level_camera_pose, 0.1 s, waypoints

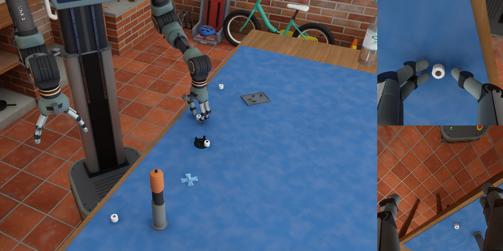R -399 740 911, 0 100 0, 88 0 47, 126, tips 0 -75 146, 12 74 147, -12 74 147. L 49 903 1237, 0 100 0, -61 0 79, 36, tips 0 27 146, 12 -26 147, -12 -26 146. Base. Camera 924, 1 61 79, 100 -1 0
R400685478500600500588500547126t500500500i500500500m500500500 L512726559500600500439500579036t500500500i500500500m500500500 B500500500

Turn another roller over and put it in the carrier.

L513726560500600500439500579037t500501500
